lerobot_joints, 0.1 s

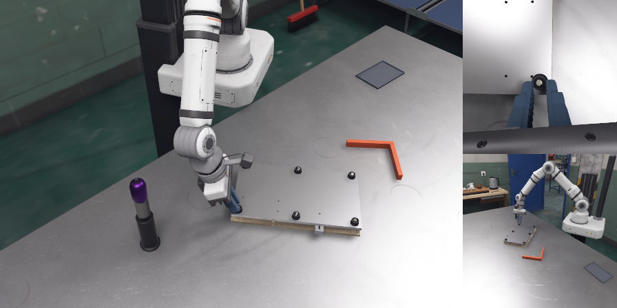R joints 78 43 100 31 45 -117, 249 -514 815, 35 12 -93, 27 -96 -3, 13. Torso joints 455. Base. Camera 449 -1152 1651, -22 67 -71, 95 31 0
{"j1.pos": 78.2, "j2.pos": 42.6, "j3.pos": 100.2, "j4.pos": 31.0, "j5.pos": 45.2, "j6.pos": -117.3, "grip.pos": 12, "t1.pos": 454.8, "forward.pos": 0.0, "left.pos": 0.0, "turn_left.pos": 0.0}

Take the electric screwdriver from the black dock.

{"j1.pos": 78.2, "j2.pos": 41.0, "j3.pos": 100.3, "j4.pos": 30.3, "j5.pos": 46.4, "j6.pos": -116.4, "grip.pos": 49, "t1.pos": 454.9, "forward.pos": -0.1, "left.pos": 0.0, "turn_left.pos": 0.0}
